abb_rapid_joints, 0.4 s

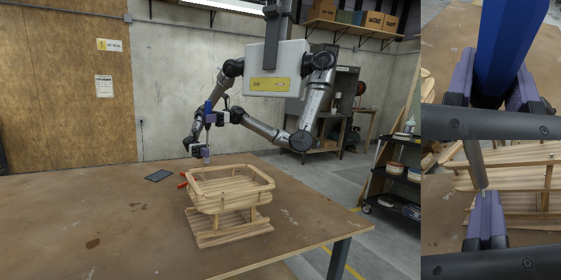R joints -8 38 -25 96 140 -43 64, 377 -188 207, 42 91 -2, 91 -42 0, 0. L joints 19 -1 -73 108 -51 -56 -121, 386 -190 384, 88 -47 -4, -47 -88 0, 32. Torso joints 540. Base. Camera 1154 319 519, -82 -51 -25, -54 84 3
T_ROB_R: MoveAbsJ [-8.5,38.5,-25.0,96.2,140.2,-43.3,64.3], vmax, fine, tool0;
T_ROB_R: g_MoveTo 0.0;
T_ROB_L: MoveAbsJ [18.7,-1.3,-72.7,108.2,-50.8,-56.5,-120.6], vmax, fine, tool0;
T_ROB_L: g_MoveTo 32.0;
Set_torso [539.7];
Set_base [0.0,0.0,0.0];

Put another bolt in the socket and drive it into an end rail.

T_ROB_R: MoveAbsJ [-8.4,38.6,-24.9,96.5,140.4,-43.4,64.3], vmax, fine, tool0;
T_ROB_R: g_MoveTo 3.0;
T_ROB_L: MoveAbsJ [18.6,-1.3,-72.7,107.9,-50.7,-56.6,-120.7], vmax, fine, tool0;
T_ROB_L: g_MoveTo 19.9;
Set_base [0.0,-0.1,0.0];
